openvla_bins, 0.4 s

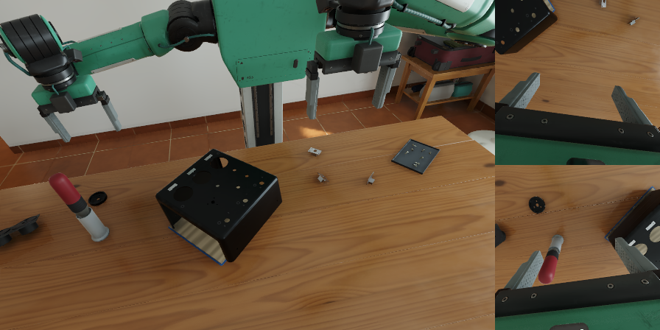R -369 -82 640, 12 71 69, 97 -22 6, 110. L 170 -104 470, 8 73 67, 98 -17 7, 110. Camera 624, -8 -74 -67

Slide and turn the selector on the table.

158 155 146 131 119 110 255 128 128 128 128 128 128 255
